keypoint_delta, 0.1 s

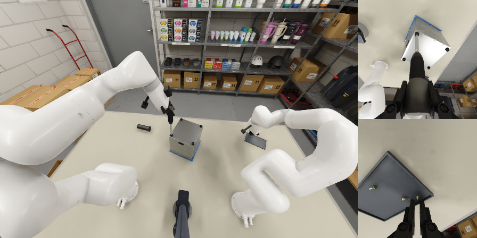R 587 771 577, 25 97 7, -30 0 95, 8. L -45 402 439, 42 91 1, -3 0 100, 34. Camera 1568, 0 73 68, 100 0 0

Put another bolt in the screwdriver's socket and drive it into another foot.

R500506500501500496499500504 L500505500500500486500500514
